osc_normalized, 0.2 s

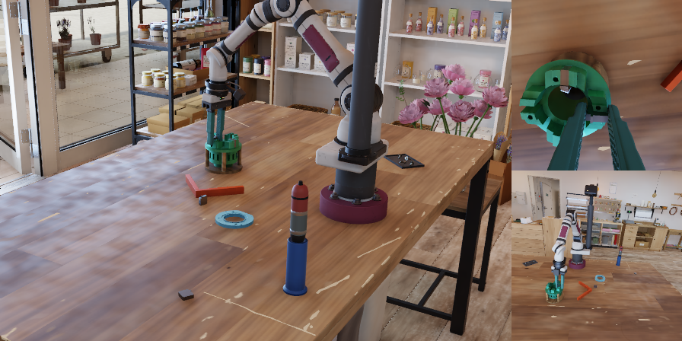R 459 -56 96, 6 0 -100, 21 98 1, 24. Camera -580 1514 665, 47 -82 -33, -86 -51 3

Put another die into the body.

[0.002, -0.002, -0.015, 0.000, 0.000, 0.000, 1.00]
